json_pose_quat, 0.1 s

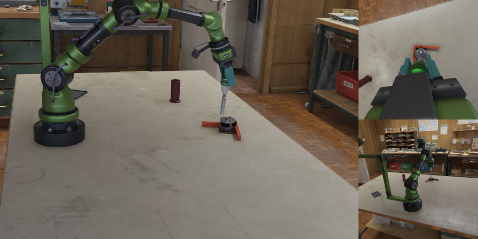R 591 -27 193, 35 0 -94, -3 -100 -1, 41. Camera -49 -1558 633, 27 90 -34, 96 -27 5
{"arm": {"position": [0.591, -0.027, 0.193], "rotation": [0.003, -0.984, 0.015, -0.180], "gripper": 0.041}}

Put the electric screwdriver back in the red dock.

{"arm": {"position": [0.592, -0.009, 0.218], "rotation": [0.007, -0.984, -0.002, -0.175], "gripper": 0.001}}
